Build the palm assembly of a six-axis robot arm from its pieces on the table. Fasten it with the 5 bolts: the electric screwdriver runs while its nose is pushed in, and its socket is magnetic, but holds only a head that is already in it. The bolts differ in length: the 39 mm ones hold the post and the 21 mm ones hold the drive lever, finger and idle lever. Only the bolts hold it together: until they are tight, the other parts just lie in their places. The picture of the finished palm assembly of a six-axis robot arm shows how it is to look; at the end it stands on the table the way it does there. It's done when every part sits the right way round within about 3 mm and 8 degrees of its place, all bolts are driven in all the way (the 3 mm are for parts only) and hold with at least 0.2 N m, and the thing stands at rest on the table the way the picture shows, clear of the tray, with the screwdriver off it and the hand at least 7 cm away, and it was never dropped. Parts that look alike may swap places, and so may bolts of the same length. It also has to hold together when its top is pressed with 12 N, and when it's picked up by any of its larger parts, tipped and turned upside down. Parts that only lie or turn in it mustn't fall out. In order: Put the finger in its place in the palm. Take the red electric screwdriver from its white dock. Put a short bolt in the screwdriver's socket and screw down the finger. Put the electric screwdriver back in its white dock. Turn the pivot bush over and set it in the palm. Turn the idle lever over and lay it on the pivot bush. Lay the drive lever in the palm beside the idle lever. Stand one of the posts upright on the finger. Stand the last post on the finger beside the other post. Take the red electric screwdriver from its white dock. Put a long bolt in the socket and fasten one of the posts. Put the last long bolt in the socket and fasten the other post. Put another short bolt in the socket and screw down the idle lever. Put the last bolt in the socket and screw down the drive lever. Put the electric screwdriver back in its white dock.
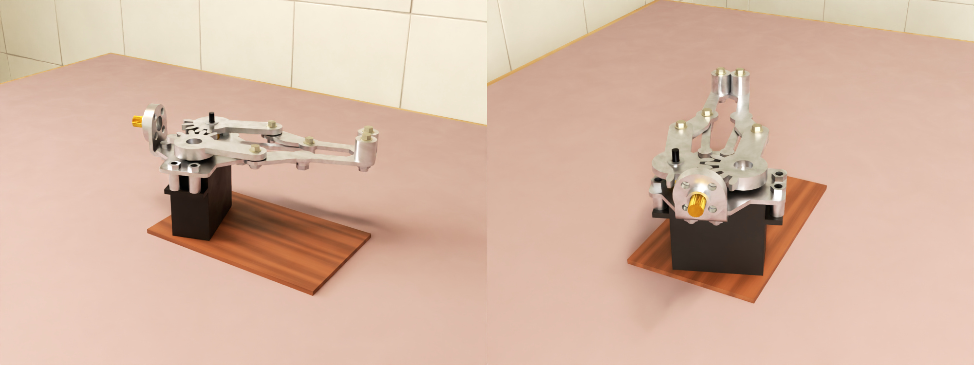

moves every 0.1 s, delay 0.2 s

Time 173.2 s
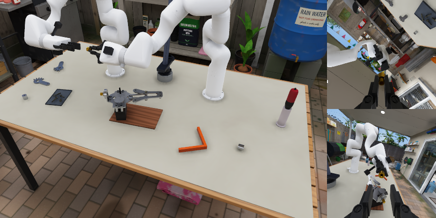C539 R394636538593500463465475410037e408579604 L418636528407502537476571434011e556580545

R476524535517503509500 L514521494493499476500
R474525538519503511500 L516520494493499475500
R475524538519503511500 L517520494493498474500
R473524540519503511500 L517519495492498474500
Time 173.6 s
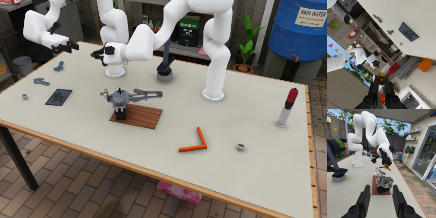C539 R385645551590518461462490408046e409578608 L423643526412533535497569428011e560579548

R474524539519503510500 L516519495492498474500
R474524538518504511500 L517519494492498474500
R475524537516505511500 L516518495492498475500
R475525539516506511500 L517519495492498474500
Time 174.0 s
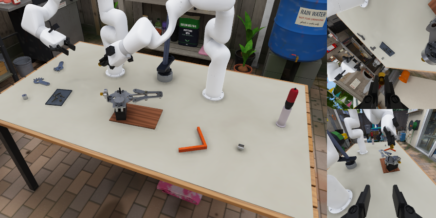C539 R373655568583542464457510410046e409578611 L431651524431567527525556421011e562578549

R476525539516508511500 L518519494492498474500
R475525540517510512500 L519520493491497473500
R476523537516509512500 L519521493490496473500
R478523536515509512500 L518521493490497474500
